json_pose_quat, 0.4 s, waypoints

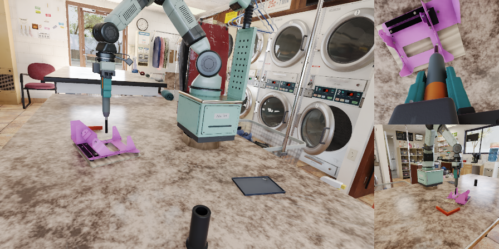R 446 -36 226, 1 0 -100, 14 -99 0, 30. Camera 500 835 371, -42 -86 -28, -91 41 10
{"arm": {"position": [0.446, -0.036, 0.226], "rotation": [0.001, -0.998, -0.068, -0.004], "gripper": 0.030}}

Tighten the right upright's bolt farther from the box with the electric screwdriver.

{"arm": {"position": [0.444, -0.040, 0.208], "gripper": 0.000}}
